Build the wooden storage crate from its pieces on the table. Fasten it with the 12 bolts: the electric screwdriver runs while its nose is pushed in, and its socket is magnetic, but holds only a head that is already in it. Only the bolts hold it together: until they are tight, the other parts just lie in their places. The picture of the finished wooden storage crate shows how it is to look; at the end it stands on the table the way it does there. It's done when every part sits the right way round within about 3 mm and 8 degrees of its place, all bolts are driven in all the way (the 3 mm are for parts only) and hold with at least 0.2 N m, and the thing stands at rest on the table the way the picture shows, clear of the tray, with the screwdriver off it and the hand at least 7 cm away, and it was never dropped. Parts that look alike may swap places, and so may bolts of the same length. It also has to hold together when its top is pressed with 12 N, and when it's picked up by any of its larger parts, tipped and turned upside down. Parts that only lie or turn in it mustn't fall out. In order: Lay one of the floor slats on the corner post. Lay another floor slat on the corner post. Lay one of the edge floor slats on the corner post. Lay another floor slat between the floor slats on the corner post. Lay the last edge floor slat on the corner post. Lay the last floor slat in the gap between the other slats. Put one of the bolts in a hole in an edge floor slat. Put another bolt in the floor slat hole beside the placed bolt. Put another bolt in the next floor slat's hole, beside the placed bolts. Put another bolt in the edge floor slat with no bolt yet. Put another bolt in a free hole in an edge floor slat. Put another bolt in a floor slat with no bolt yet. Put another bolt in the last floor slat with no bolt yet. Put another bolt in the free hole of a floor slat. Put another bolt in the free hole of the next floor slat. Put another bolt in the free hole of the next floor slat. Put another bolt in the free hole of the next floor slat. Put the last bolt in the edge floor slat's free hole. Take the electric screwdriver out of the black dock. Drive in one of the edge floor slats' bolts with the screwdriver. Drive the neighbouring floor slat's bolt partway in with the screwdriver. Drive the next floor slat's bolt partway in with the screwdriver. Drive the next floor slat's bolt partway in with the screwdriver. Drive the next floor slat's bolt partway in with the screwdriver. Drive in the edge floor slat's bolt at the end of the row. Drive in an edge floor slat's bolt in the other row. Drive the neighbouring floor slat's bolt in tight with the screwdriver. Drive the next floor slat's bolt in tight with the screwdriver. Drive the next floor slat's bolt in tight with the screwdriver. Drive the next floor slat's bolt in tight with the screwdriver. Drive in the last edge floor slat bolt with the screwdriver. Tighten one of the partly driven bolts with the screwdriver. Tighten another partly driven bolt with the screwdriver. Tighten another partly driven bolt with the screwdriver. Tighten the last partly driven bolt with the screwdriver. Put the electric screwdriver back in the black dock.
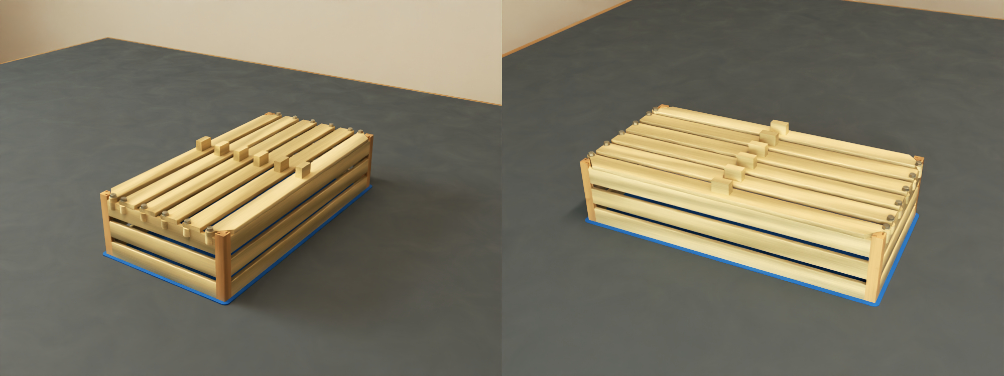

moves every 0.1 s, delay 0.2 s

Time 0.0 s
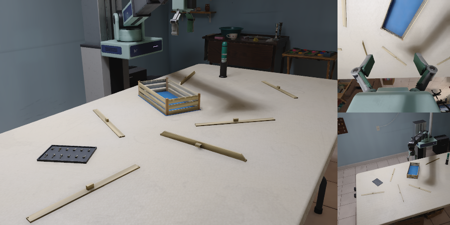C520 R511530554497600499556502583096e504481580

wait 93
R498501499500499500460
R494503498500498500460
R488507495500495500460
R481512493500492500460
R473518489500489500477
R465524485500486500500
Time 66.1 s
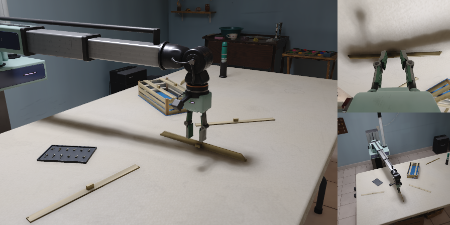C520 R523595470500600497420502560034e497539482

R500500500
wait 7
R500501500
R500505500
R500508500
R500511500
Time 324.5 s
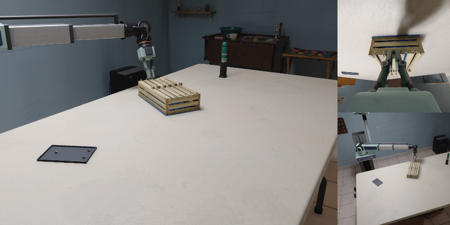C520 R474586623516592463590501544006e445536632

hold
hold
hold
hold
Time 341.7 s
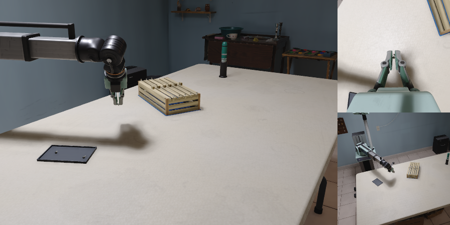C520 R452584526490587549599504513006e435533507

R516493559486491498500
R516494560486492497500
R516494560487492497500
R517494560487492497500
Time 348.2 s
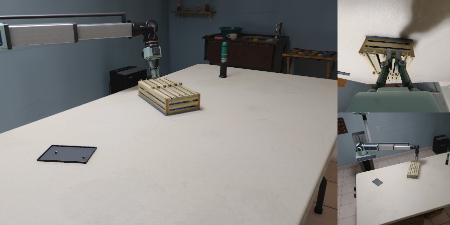C520 R480586626510594469585508552006e454534632

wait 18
R500500500500500500514
R500500500500500500505
hold
hold
hold
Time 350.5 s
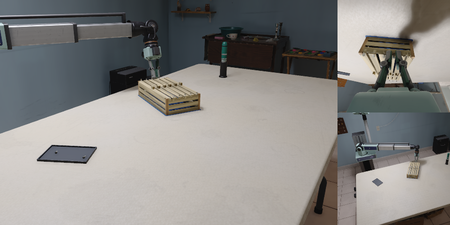C520 R480586626510594469585508552018e454534632

hold
R500499500
R500494500
R499488499
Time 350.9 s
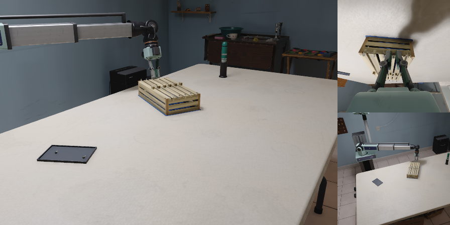C520 R480586626510594469585508552011e454534632

R498480495501500500500
R495476488503501501500
R490477474505502503500
R485482461507503504500
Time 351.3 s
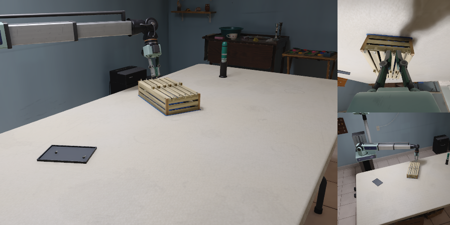C520 R480582625510595469585508553011e453529630

R480489451508503505500
R478494445508503505500
R477498443509504505500
R477500441509504505500
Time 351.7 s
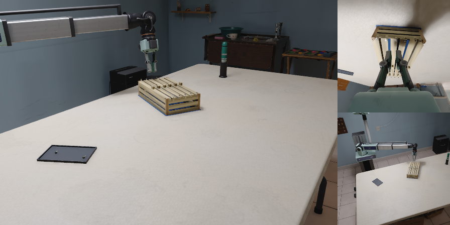C520 R475576612505597477586507550011e450523612

R477503441509504505500
R476504441509504505500
R475504442510504504500
R474504443510504504500
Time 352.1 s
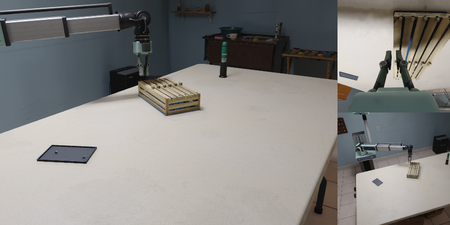C520 R467576592499599487588507547011e444523588

R475504443510504504500
R476504443509504504500
R475504442509504504500
R474504442509504504500
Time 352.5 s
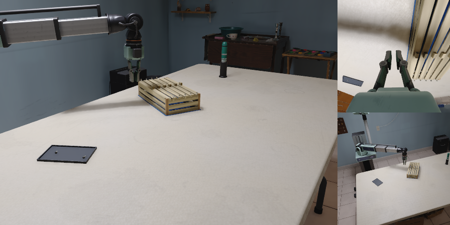C520 R458578572494600500590506544011e437524565

R473505442510504504500
R474505442510504504500
R475504442510504504500
R476504442509504504500
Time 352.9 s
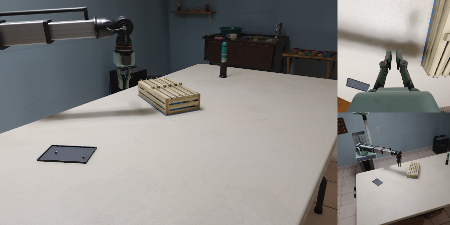C520 R449579552490599511591505540011e430526542

R476505442509504504500
R476506443509504503500
R477506443510504503500
R477506443510504503500
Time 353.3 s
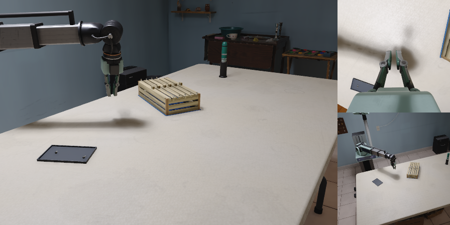C520 R440581532486596523593504536011e423528519

R477505443510504503500
R477504443510504503500
R476504443509504503500
R476505442509504503500
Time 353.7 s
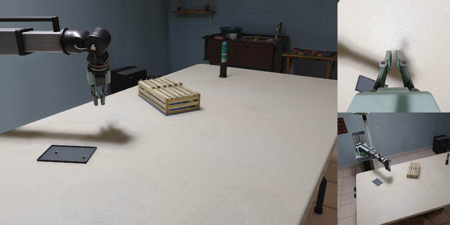C520 R432583512485592536595503532011e416532496

R474506442510504503500
R474508443510504502500
R476510445509504502500
R478511448509504502500
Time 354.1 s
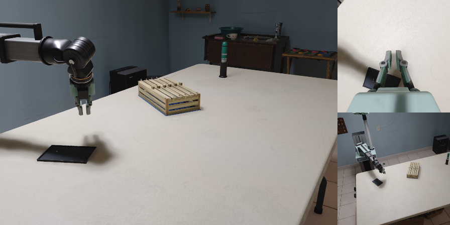C520 R423585492484587547596503528011e409536474

R481511452508504502500
R483512457508503502500
R485514464506503501500
R487516470506502501500
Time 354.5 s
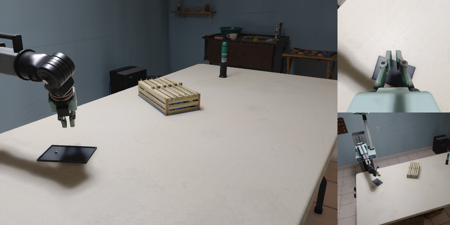C520 R416589475485581557597502523011e403542455

R490516478504502501500
R493516485504502501500
R496514491
R498511496
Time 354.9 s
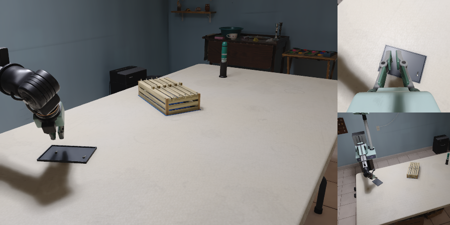C520 R411595465486577563598501521011e400549445

hold
hold
hold
hold
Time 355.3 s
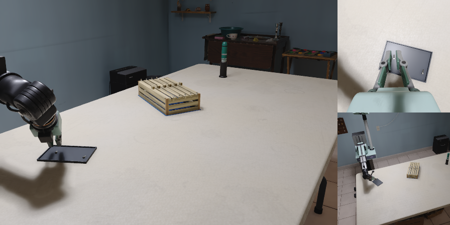C520 R410598464486575564598501520011e399551443

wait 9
R500501500
R500503500
R500506499
R500508499
R500508499
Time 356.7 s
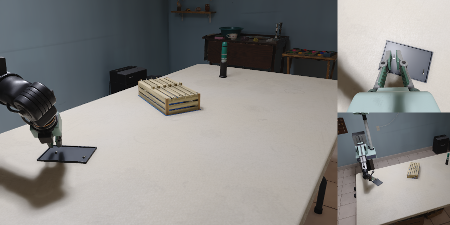C520 R410599464486576564598501520011e399552443

R500507500
R500507500
R500506501
R500505500
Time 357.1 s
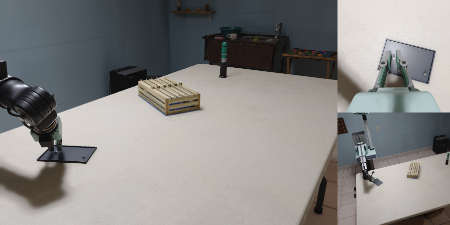C520 R410602463486576564598501520011e399554443

R500504500
hold
R501502500
R501501500500500500489
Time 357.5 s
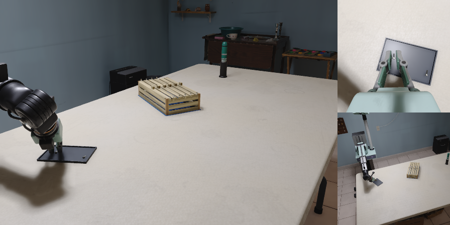C520 R410603463486575564598501520011e399556443

hold
hold
hold
hold
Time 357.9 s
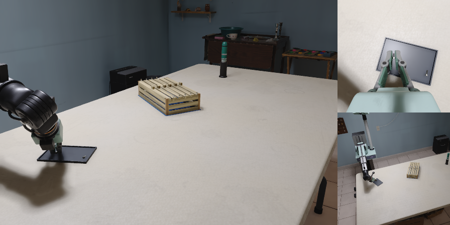C520 R411603463486575564598501520006e400556443

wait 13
R500497500
R500491499
R500482501499500500500
R502474505497500499500
R506469514494499499500
R511466524491498498500
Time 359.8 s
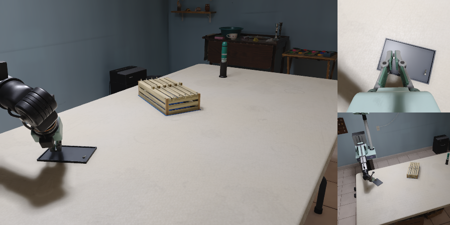C520 R411600463486576564598501520006e399551444

R516468536489498498500
R521473546488498497500
R524479553488498497500
R525485557488498496500
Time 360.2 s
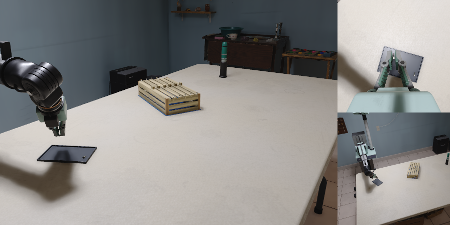C520 R415588472487583555598502521006e403538458

R525490559487498496500
R525492561487498496500
R525494560487497496500
R525496558488497496500
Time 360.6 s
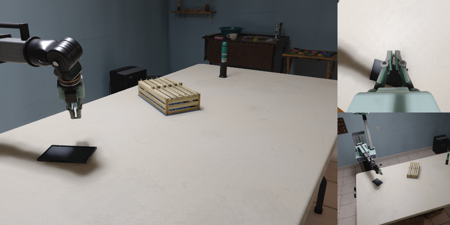C520 R424583492489591541597501524006e409531482

R526497557488498496500
R526498558488498495500
R526498558487498495500
R525497559487497495500
